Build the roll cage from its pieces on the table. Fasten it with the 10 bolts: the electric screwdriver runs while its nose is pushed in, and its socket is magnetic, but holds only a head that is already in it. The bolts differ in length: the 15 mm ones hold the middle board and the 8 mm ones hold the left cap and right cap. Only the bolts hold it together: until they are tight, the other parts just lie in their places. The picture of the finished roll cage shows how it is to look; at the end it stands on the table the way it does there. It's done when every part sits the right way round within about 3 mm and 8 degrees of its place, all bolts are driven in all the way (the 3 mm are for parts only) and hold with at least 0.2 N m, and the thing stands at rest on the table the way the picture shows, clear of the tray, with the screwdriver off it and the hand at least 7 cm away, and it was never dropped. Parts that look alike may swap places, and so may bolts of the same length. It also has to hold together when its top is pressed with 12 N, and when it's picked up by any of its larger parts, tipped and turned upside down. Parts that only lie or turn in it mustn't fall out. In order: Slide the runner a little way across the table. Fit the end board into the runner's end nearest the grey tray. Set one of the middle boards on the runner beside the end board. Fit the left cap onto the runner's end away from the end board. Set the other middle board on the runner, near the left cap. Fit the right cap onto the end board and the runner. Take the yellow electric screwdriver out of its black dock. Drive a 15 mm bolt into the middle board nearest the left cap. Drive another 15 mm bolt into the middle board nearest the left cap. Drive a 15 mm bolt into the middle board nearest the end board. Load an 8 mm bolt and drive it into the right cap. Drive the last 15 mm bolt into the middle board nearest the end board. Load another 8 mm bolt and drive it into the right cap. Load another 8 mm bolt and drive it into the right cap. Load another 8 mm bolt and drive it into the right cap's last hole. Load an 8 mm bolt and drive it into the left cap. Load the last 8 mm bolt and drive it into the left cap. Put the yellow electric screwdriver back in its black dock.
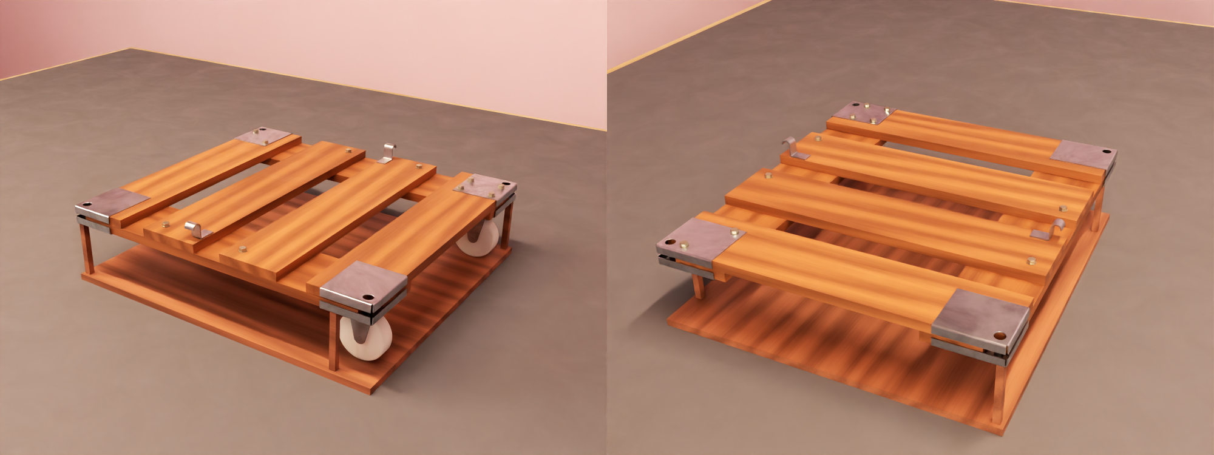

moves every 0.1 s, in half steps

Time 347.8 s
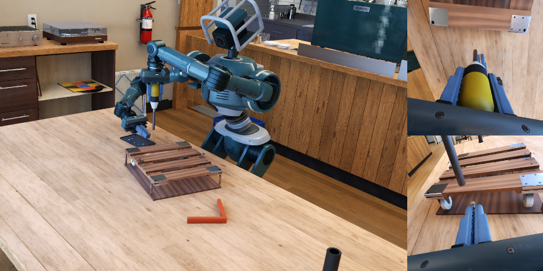C521 R455680698565528429426500432002e431655811 L459638697500600501406501465035e521599654

L464512519
L480514510
L494510502
L500504500
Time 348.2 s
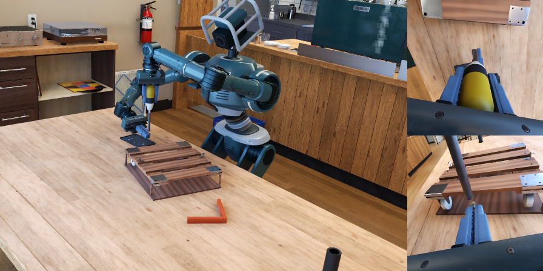C521 R455680698565528429426500432002e431655811 L456641698500600501406500465035e517601658

hold
hold
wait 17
L500504500
L498510499
